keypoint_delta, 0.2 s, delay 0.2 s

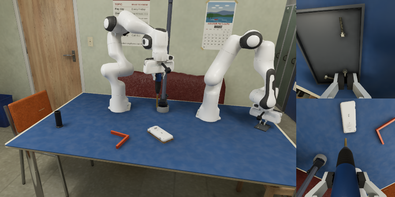R 71 316 1173, -1 100 0, -87 -1 -50, 37. L 853 665 1272, 0 100 0, -63 0 78, 5. Camera 681, 1 36 93, 100 -2 0

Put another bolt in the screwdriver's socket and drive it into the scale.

R500499500492499495509499505 L497500497498500503503500496
